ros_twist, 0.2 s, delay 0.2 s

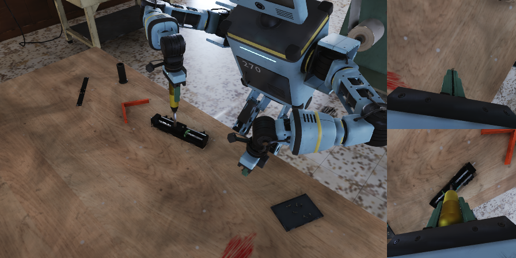R 491 -143 209, 1 0 -100, -35 -94 0, 35. L 516 235 96, 1 -14 -99, -99 -12 0, 2. Base. Camera 1092 535 879, -53 -50 -68, -70 72 1

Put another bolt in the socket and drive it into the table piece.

right_twist: {linear: {x: 0.000, y: 0.000, z: 0.000}, angular: {x: 0.00, y: 0.00, z: 0.00}}
right_gripper: {position: 0.025}
left_twist: {linear: {x: -0.007, y: -0.237, z: -0.005}, angular: {x: -1.08, y: -0.21, z: 0.23}}
left_gripper: {position: 0.000}
cmd_vel: {linear: {x: 0.000, y: 0.000}, angular: {z: 0.00}}
